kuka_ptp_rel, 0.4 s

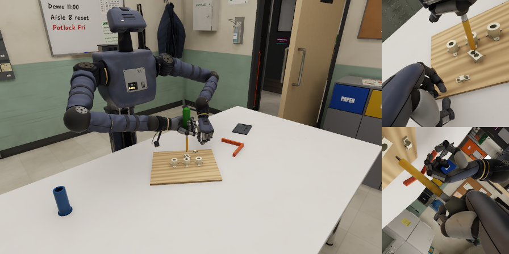R joints 73 31 -108 115 -38 -30 14, 500 83 169, 91 40 -8, -40 90 -16, 0, tips 37 65 102, 19 35 73, 6 33 73, -9 29 69, -21 28 68. L joints 46 65 -77 125 38 -44 51, 423 174 40, -7 -16 -99, -91 41 0, 4, tips 18 -33 106, 18 -61 108, 6 -44 74, -10 -40 66, -21 -39 59. Torso joints 667. Camera 1186 -616 624, -66 63 -41, 69 73 0

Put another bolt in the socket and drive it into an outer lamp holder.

L: GRIP(3.4)
